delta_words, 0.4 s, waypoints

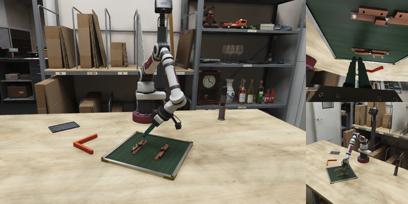R -31 395 898, -57 78 26, -40 2 -92, 6. Camera 1212, 0 25 97, 100 -2 0

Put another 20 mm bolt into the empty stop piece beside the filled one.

R left 2 down 7 away 1 close 6
